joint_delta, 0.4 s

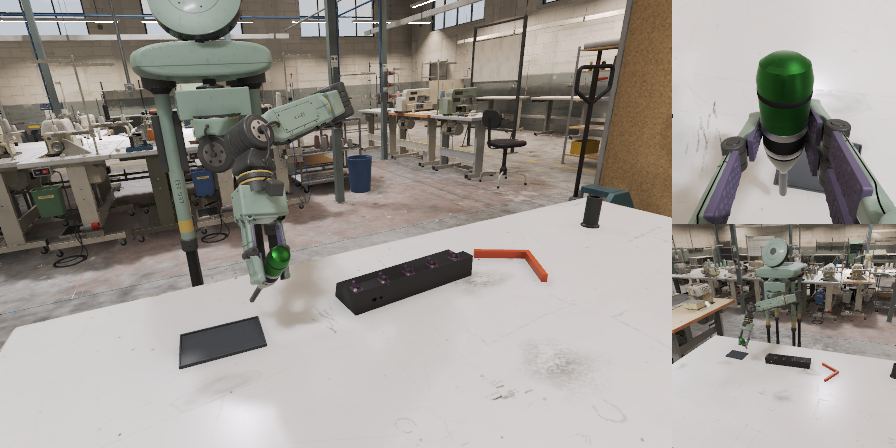R joints -57 109 91 112 98 62 -73, 806 -17 139, 52 -7 -85, 16 -97 17, 37. Torso joints 610. Base. Camera 1391 -131 429, -87 36 -34, 40 92 -6

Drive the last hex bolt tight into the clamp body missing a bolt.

R383490474569563376811484 B500500500
